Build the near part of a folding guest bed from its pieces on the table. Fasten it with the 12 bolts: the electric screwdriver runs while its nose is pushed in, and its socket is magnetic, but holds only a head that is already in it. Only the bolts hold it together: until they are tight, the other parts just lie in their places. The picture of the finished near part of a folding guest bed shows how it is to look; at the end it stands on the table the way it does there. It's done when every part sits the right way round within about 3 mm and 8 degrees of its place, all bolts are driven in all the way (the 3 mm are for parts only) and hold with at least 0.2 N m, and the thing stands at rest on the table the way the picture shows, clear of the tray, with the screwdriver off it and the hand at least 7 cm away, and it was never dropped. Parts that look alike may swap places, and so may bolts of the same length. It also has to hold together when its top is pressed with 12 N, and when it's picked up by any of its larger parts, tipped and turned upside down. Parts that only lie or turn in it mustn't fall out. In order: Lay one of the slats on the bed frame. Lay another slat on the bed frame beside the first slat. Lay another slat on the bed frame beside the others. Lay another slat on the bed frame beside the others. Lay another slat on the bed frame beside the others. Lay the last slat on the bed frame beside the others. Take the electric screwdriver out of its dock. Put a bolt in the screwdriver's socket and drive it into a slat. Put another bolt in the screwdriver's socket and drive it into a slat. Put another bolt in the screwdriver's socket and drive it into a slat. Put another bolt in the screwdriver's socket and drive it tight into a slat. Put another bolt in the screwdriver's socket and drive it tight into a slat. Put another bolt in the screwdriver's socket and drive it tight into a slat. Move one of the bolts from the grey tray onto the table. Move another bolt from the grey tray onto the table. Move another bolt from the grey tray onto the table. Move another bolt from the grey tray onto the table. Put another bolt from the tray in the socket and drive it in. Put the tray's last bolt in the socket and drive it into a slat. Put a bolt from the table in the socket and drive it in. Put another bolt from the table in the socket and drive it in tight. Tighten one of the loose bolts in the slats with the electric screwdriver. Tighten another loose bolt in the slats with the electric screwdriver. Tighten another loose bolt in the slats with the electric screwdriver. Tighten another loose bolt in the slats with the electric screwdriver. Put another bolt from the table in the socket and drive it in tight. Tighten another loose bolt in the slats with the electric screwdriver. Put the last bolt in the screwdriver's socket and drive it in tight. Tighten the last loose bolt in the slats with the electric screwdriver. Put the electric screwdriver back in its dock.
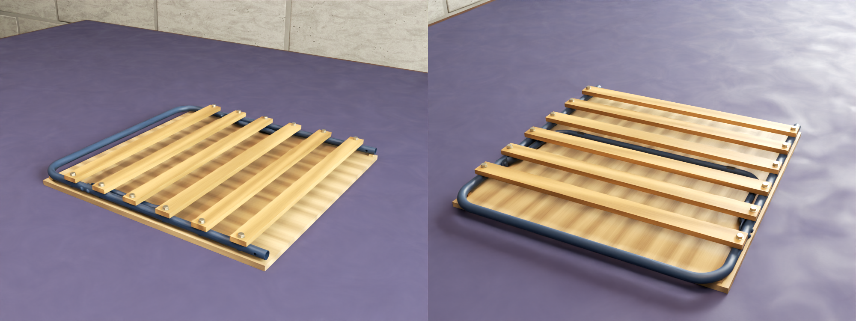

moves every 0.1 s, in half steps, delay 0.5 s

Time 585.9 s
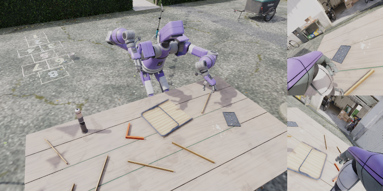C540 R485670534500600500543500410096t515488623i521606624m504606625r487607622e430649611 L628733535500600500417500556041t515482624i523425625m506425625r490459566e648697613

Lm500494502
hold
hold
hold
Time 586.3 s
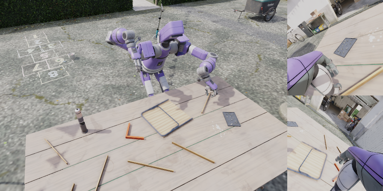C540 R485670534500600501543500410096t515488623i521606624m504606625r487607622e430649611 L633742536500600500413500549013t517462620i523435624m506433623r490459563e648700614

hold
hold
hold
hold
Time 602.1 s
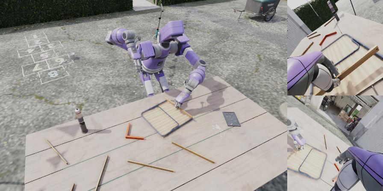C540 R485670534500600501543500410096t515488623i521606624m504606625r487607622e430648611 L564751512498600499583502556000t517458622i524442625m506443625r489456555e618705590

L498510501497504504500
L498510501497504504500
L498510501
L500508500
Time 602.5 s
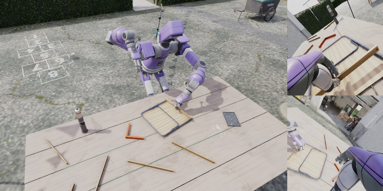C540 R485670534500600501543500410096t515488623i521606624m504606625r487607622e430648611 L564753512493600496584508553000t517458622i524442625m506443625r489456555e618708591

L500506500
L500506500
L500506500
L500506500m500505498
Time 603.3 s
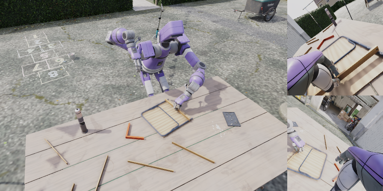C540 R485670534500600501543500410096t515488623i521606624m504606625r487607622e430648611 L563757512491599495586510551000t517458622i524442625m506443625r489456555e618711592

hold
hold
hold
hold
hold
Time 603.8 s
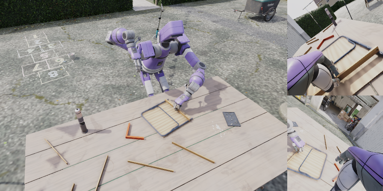C540 R485670534500600501543500410096t515488623i521606624m504606625r487607622e430648611 L563757512491599495586510551000t517457622i524441625m506443625r489456555e618711592

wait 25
Lm500506497
hold
hold
Lm499505498
hold
hold
L500498500m500506497
L500496500
L499494503
L500496504500498500500
L500500504
hold
L498504501
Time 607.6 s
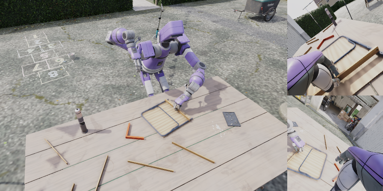C540 R485670534500600501543500410096t515488623i521606624m504606625r487607622e430648611 L563757512491599495586510551000t517457622i524441625m506443625r489456555e618711592

Lt500489495i499505499m499505498
L500502500t500495498i499502499m500502499
Lt500501500i500500499m501500500
Li500499500m500499500
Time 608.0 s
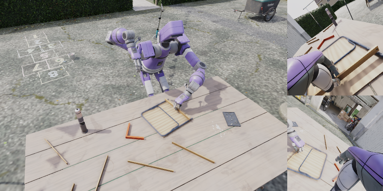C540 R485670534500600501543500410096t515488623i521606624m504606625r487607622e430648611 L563756513491599494585510551000t517457622i524441625m507443625r489456555e619711593

Lt500502500i500498500m500498500
Lt500502500i500498500m500498500
Lt500503500i500497500m500497500
Lt499505501i500498500m500497500r500501503
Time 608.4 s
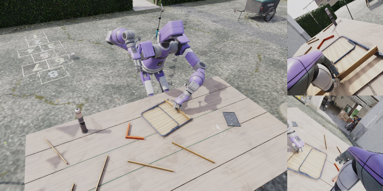C540 R485670534500600501543500410096t515488623i521606624m504606625r487607622e430648611 L563757513491599494585510551001t517458622i523441625m507442625r489456555e619711593

Lt499506501r501503506
L497496499t499506501r501503506
L496492495t499505501m499499500r500502506
L498490496i500500501r500500505
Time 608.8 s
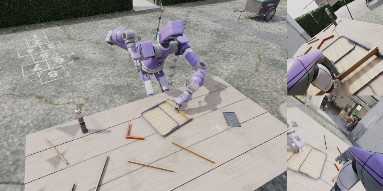C540 R485670534500600501543500410096t515488623i521606624m504606625r487607622e430648611 L563757513491599495585510551006t517460622i524439625m507440625r489456555e619711593

L503492501
L507496506r500500502
L507498506
L507500506
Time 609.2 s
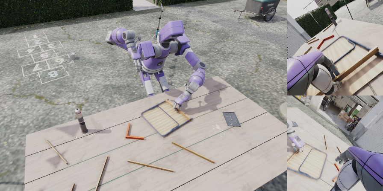C540 R485670534500600501543500410096t515488623i521606624m504606625r487607622e430648611 L563756512491599495585510551015t516467624i524437625m507437625r490460561e618711592

L504500505
L507502506
L507500506
L506498504
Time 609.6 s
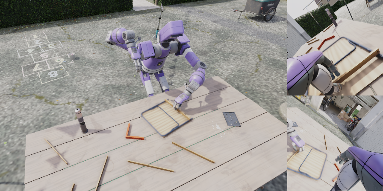C540 R485670534500600501543500410096t515488623i521606624m504606625r487607622e430648611 L564755513491599495585510551017t515469624i524437626m506437625r490460566e620711593

L504496505t500502500i500499499m500499500
L504486503t500504500i500497499m500497500
L503474501i500497500
L502478499t500502500
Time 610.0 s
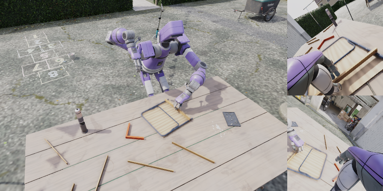C540 R485670534500600501543500410096t515488623i521606624m504606625r487607622e430648611 L565755514491599494585510551018t515469624i524437626m506437625r490460566e621711594

L500490500
hold
L500500500
hold
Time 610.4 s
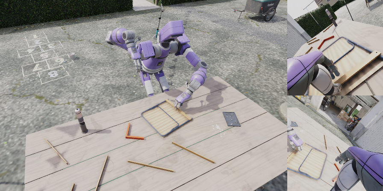C540 R485670534500600501543500410096t515488623i521606624m504606625r487607622e430648611 L566753515491599494585510551022t515472624i524435625m506435625r490460566e623710594

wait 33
L504490498500498500500
L512470492500494500500
L525452483500486500500t500501500i500499500m500499500
L543444475502478499500
L561450469502470499500t500502500i500498500m500498500
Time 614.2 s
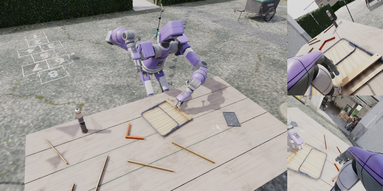C540 R485670534500600501543500410096t515488623i521606624m504606625r487607622e430648611 L566751515491599495585510551024t515473624i524434625m506434625r490460566e623709594

L577460466502464499500e520462504
L589476464503460496500t500502500i500498500m500498500
L594486469503458496500
L597496476504456498500t500502500i500498500m500498500
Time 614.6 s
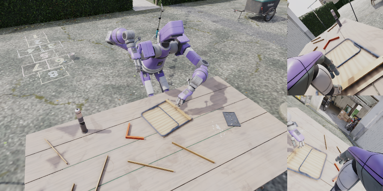C540 R485670534500600501543500410096t515488623i521606624m504606625r487607622e430648611 L571742511492600494580510559025t515473624i524433625m506433625r490460566e624705594

L601502481504454498500
L602506487503456496500t500502500i500498500m500498500
L600508492503458496500t500502500
L603512498504458498500t500502500i500498500m500498500e524492517
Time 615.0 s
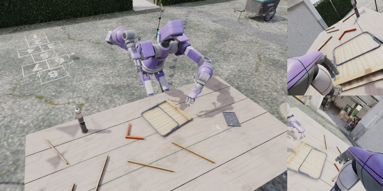C540 R485670534500600500543500410096t515488623i521606624m504606625r487607622e430648611 L589736504495600495560507579029t515475624i524431625m506431625r490460566e628698595

L606514503504458498500
L604514508502460499500t500502500i500498500m500498500
L595512513502464499500i500499500m500499500
L589514515504466498500
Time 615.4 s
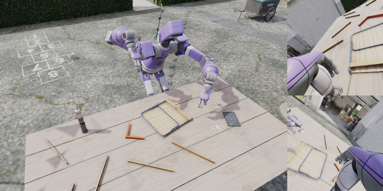C540 R485670534500600500543500410096t515488623i521606624m504606625r487607622e430648611 L610737501498600496532504595033t515477624i524429625m506429625r490460566e633697598

L571512515502474499500
L550508512502482499500
L523504507
L507500501
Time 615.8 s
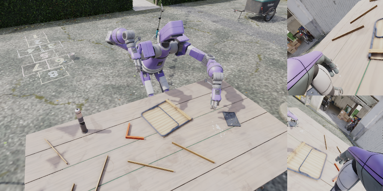C540 R485670534500600500543500410096t515488623i521606624m504606625r487607622e430648611 L632740502499600498503502600037t515479624i524427625m506427625r490460566e638696602

L500500500500500500500
hold
hold
hold
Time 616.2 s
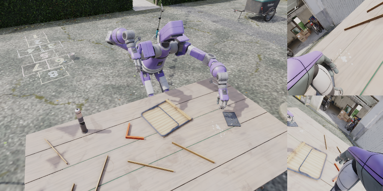C540 R485670534500600500543500410096t515488623i521606624m504606625r487607622e430648611 L643742505499600499489501599038t515480624i524427625m506427625r490460566e640696604

B501498499
B504493497
L499500498 B507487494
B510481491
B512476488
B514472486
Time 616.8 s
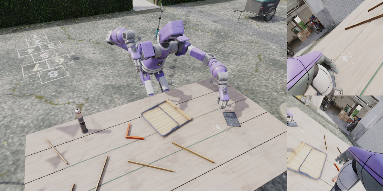C540 R485670534500600501543500410096t515488623i521606624m504606625r487607622e430648610 L643742505499600499489501599038t515480624i524427625m506427625r490460566e639696603

B515469485
B517466484
B518464483
B519463482
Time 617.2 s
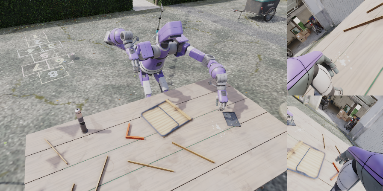C540 R478670530500600500541500409096t515488623i521606624m504606625r487607622e424648606 L636742497499600499491501600038t515480624i524427625m506427625r490460566e633696594

B519462482
B519463482
B518465483
B516468484
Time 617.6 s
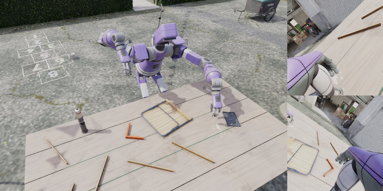C540 R463670521500600500537500407096t515488623i521606624m504606625r487607622e412648599 L619742481499600499496501600038t515480624i524427625m506427625r490460566e620696577

B515470485
B513474487
B511479490
B508484493
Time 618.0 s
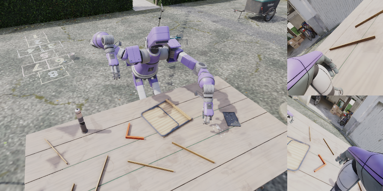C540 R444670511500600501532500405096t515488623i521606624m504606625r487607622e398648592 L598742462500600500501500600038t515480624i524427625m506427625r490460566e604696559

B505490495
B502495497
B502497498
B506493496
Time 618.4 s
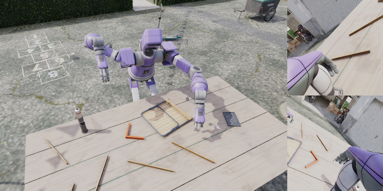C540 R430670504500600501528500404096t515488623i521606624m504606625r487607622e388648587 L582742449500600500505500600038t515480624i524427625m506427625r490460566e593696546

B511487493
B515480489
B519475486
B522470484
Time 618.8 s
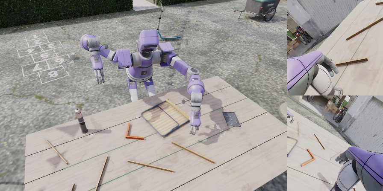C540 R425670502500600501527500404096t515488623i521606624m504606625r487607622e385648586 L576742445500600500507500600038t515480624i524427625m506427625r490460566e589696543

B525467482
B527464480
B528463479
B527464480
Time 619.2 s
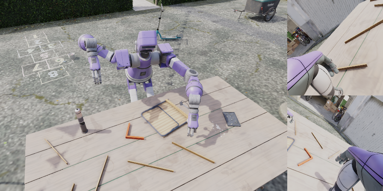C540 R418670498500600500524500403096t515488623i521606624m504606625r487607622e378648582 L568742437499600500509501600038t515480624i524427625m506427625r490460566e582696533

B527464481
B526465481
B524468482
B521473484
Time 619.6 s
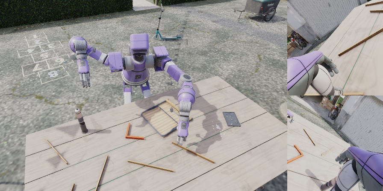C540 R400670488500600500519500402096t515488623i521606624m504606625r487607622e365648574 L546742419499600500514500599038t515480624i524427625m506427625r490460566e565696513

B518477487
B513482490
B509488494
B505494497
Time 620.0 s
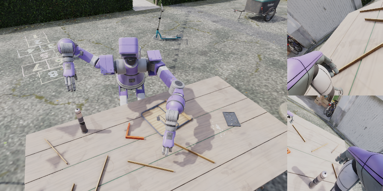C540 R381671478500600501513500401096t515488623i521606624m504606625r487607622e351648567 L523742402499600500520500598038t515480624i524427625m506427625r490460566e548696495

hold
hold
hold
hold
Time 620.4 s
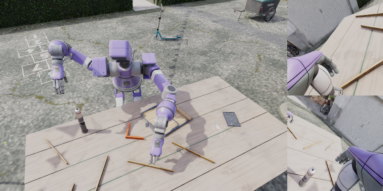C540 R369671473500600501510501400096t515488623i521606624m504606625r487607622e344648564 L508742392500600500524500597038t515480624i524427625m506427625r490460566e538696486

hold
hold
hold
hold
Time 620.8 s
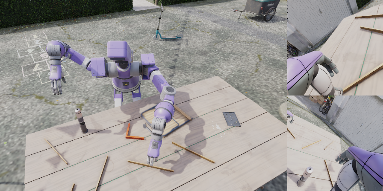C540 R369670473500600500510500400096t515488623i521606624m504606625r487607622e344648563 L508742391499600500524501597038t515480624i524427625m506427625r490460566e538696485

hold
hold
hold
hold
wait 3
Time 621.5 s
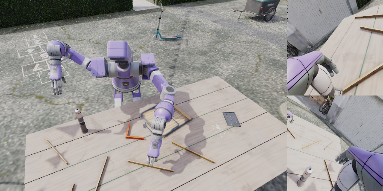C540 R368670473500600500510500400096t515488623i521606624m504606625r487607622e343648563 L507742391499600500524501597038t515480624i524427625m506427625r490460566e538696485

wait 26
L500502500t500499500i500501500m500501500
L497518499t501496500i500503500m500502500
L496538500t501491499i499505499m500504499r500500497
L495556498t501486497i499507498m500506498
L495564498t501489498m500506499r500500497
L493562499t500491498i500505499m500505499r500500497
L496552500t500497500i500503500m500503500
L500538500t500496499i500504500m500503499r500500497
L500528500t500495499i500504500m500504500r500499497
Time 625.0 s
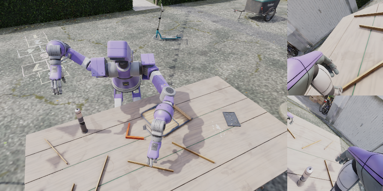C540 R368670473500600500510500400096t515488623i521606624m504606625r487607622e343648563 L507748391499600500524500597024t516471623i523432624m506431624r490460564e536700485

L500514500t500494499i500504500m500504500
Lt499510503i501496502m500497502r500500504
L500502500t499513504r500501508
Lt499508503i501498501m500499501
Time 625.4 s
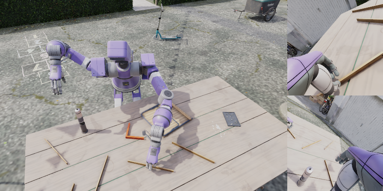C540 R368670473500600500510500400096t515488623i521606624m504606625r487607622e343648563 L506760391499600500524500597011t516463622i523437624m506436623r490460560e534705485

Lt500499500i500501500m500501500r500500503
Lt501490498i499505499m500505499r500499498
Lt501484495i499507498m500507498r500500497
Lt501489496m500505498r500500497
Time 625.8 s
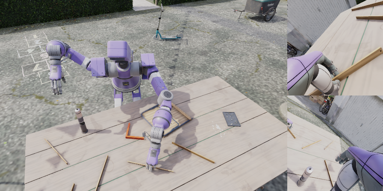C540 R368670473500600500510500400096t515488623i521606624m504606625r487607622e343648563 L506762391499600500524501597017t515468624i524436625m506436625r490460563e533706485

Lt501493498i500504499m500504499r500500497
Lt501494498i499504499m500503499r500500497
Lr500500497
Lt500493498i499505499m500504499r500499497
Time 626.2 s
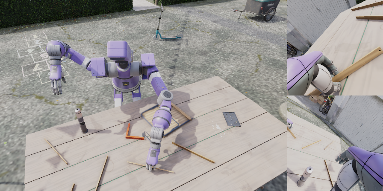C540 R368670473500600500510500400096t515488623i521606624m504606625r487607622e343648563 L506762391499600500524501597005t516461622i523440624m506440624r490459564e533706485

Lr500499497
Lt500492498
Lt501491497i500505498m499505498r500499498
Li500506498
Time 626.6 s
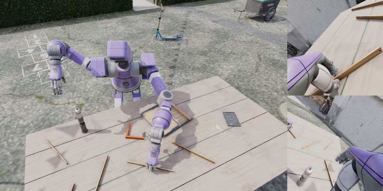C540 R368670473500600500510500400096t515488623i521606624m504606625r487607622e343648563 L506762391499600500524501597002t516459622i523442624m506442624r490460560e533706485

Li499506498r500499499
Lr500499499
hold
hold
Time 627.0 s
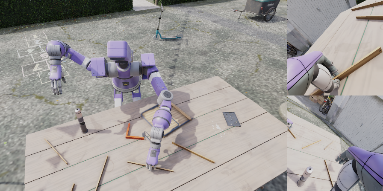C540 R368670473500600500510500400096t515488623i521606624m504606625r487607622e343648563 L506762391499600500524501597001t516459622i523442625m506442624r490458557e533706485

Lt501490496
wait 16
Lt500491496
hold
hold
hold
hold
Lt501491497
hold
hold
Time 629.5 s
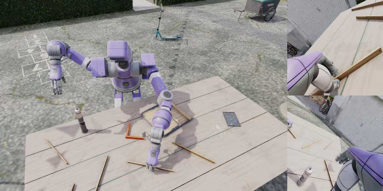C540 R368670473500600500510500400096t515488623i521606624m504606625r487607622e343648563 L506762391499600500524501597001t515459622i523443625m506443624r490457556e533706485

hold
hold
hold
hold
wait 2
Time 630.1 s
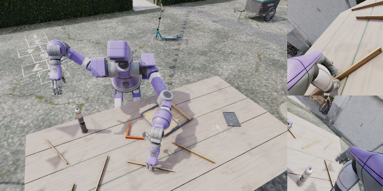C540 R368670473500600500510500400096t515488623i521606624m504606625r487607622e343648563 L506762391499600500524501597001t515459622i523443625m506443624r490457556e533706485

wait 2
Lt500490496
L500488504
L500466513500504500500
L498446528500512500500e544474512
L496434544500520500500
L494436563502528499500
L493442579502536499500
L493456588502542499500
L495464596501546502500t501490496
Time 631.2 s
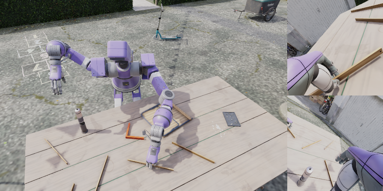C540 R368670473500600501510500400096t515488623i521606624m504606625r487607622e343648563 L506756393499600499527501596001t515459622i523443624m506443624r490457556e539704487

L492474599503546501500
L493478601503546501500e551492547
L490484604503548501500t501490497
L491488606503550501500
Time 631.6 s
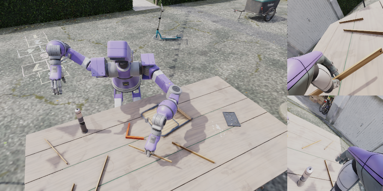C540 R368670473500600500510500400096t515488623i521606624m504606625r487607622e343648563 L504744409501600499550500587001t515459622i523443624m506443624r490457556e552700495

L493492601503548501500
L494492598503546501500i499506498
L494494589502542499500e524494537
L492496577502536499500t501489496
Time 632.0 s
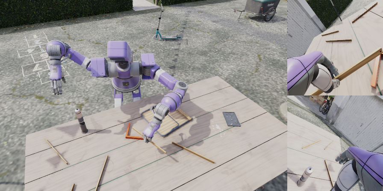C540 R368670473500600501510500400096t515488623i521606624m504606625r487607622e343649563 L503739430500600499576500565001t515459622i523443624m506443624r490457556e564699505

L494498552503524501500
L497502526503512501500i499507498
hold
hold
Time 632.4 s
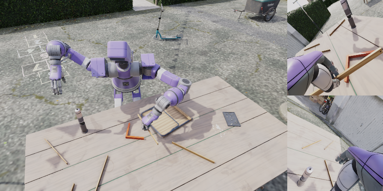C540 R368670473500600501510501400096t515488623i521606624m504606625r487607622e343648563 L502737451501600499593500538001t515459623i523443625m506443624r490457556e571699514

hold
B499501502
B496504511
B489511526
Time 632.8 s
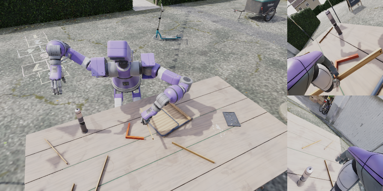C540 R368670473500600500510500400096t515488623i521606624m504606625r487607622e343648563 L501737458501600500596499527001t515458623i523443625m506443624r490457556e572699517

Lm500505499 B481518543
Lt502489496 B475523557
Lm500506498 B471527566
Lt502488495 B470528568
